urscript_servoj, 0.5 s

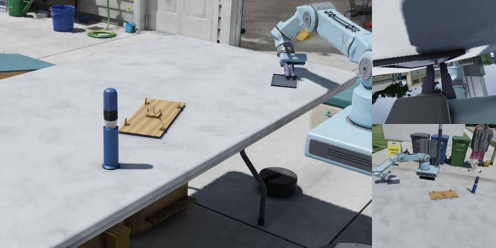R joints 36 75 -5 45 -40 138 -45, 521 -324 23, -49 56 -67, -75 -66 0, 11. Torso joints 461. Base. Camera -469 1702 680, 55 -75 -37, -80 -60 4
servoj([0.6304, 1.3139, -0.0879, 0.7775, -0.6994, 2.4063, -0.7796])
rq_move(216)
set_torso([0.461])
set_base([0.000, 0.000, 0.0000])

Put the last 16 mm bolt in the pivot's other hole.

servoj([0.6309, 1.3211, -0.0880, 0.7794, -0.6878, 2.3899, -0.7699])
